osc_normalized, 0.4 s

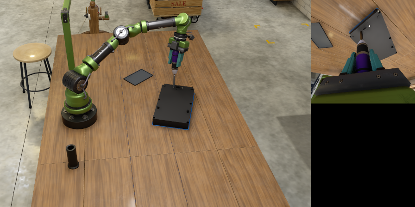R 489 153 956, -19 -20 -96, 71 -70 1, 39. Camera 143 -1389 1902, 13 78 -61, 99 -14 3

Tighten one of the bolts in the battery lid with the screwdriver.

[0.000, 0.000, 0.000, 0.000, 0.000, 0.000, 1.00]
